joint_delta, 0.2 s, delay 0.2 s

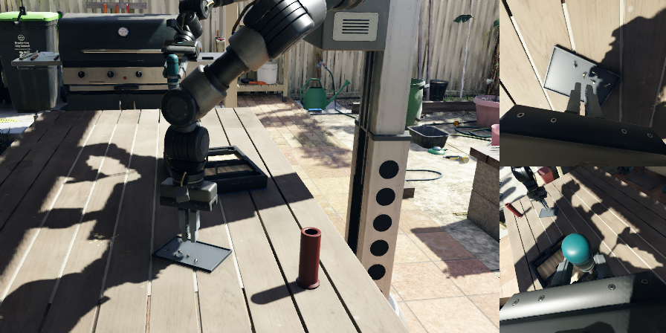R joints 84 39 -103 109 -25 -4 -100, 542 -60 300, 23 73 -64, 96 -30 0, 36. L joints 71 55 -116 72 -47 1 2, 467 527 48, 0 0 -100, 95 -31 0, 9. Torso joints 857. Base. Camera 407 1458 543, -7 -94 -34, -100 7 2

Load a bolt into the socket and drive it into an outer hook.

R500501500501500500500490 L490495508478501510522501 B500500500
